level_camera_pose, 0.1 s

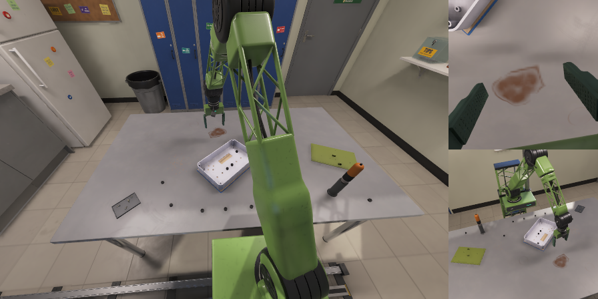R -62 604 809, 0 100 -1, -96 -1 -27, 104. Base. Head -4 46. Camera 745, 0 72 70, 100 0 0
R484651452500600499404499473104 B500500500 E500500

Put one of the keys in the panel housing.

R485659447500600499405499470104
